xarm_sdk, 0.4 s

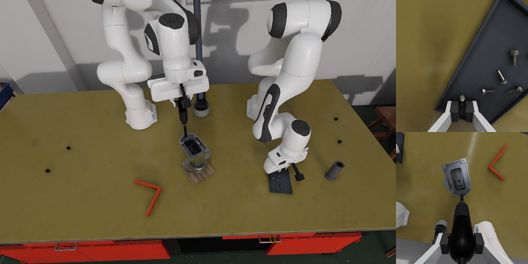R 366 -73 386, 0 0 -100, 26 -97 1, 33. L 437 362 16, 0 0 -100, 34 -94 0, 9. Camera 969 -6 884, -67 -2 -74, 2 100 -4
right.set_servo_cartesian([365.7, -73.0, 386.1, 179.7, -0.1, 15.0])
right.set_gripper_position(348)
left.set_servo_cartesian([436.8, 362.0, 16.2, 180.0, 0.0, 20.0])
left.set_gripper_position(101)

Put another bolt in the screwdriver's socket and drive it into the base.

right.set_servo_cartesian([365.7, -73.0, 384.7, 179.7, 0.0, 15.0])
right.set_gripper_position(241)
left.set_servo_cartesian([436.7, 362.0, 16.2, 180.0, 0.0, 20.0])
left.set_gripper_position(103)
